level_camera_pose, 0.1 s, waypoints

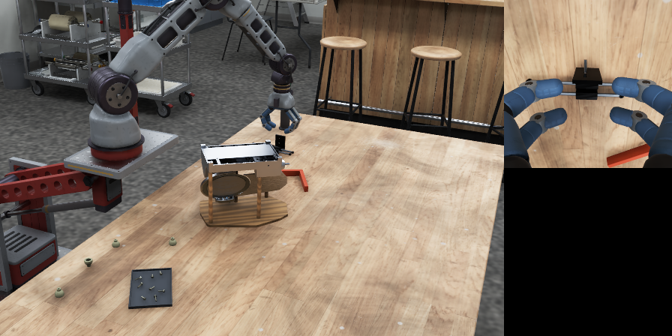R 116 753 2064, 0 100 -1, 90 0 -43, 48, tips 18 -32 131, 18 32 131, -18 32 131, -18 -32 131. Base. Camera 825, 1 40 92, 100 -2 0
R529688766500600499590500457048t500500500i500500500m500500500r500500500 B500500500

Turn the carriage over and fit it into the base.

R531690770500600500588500453048 B500499500
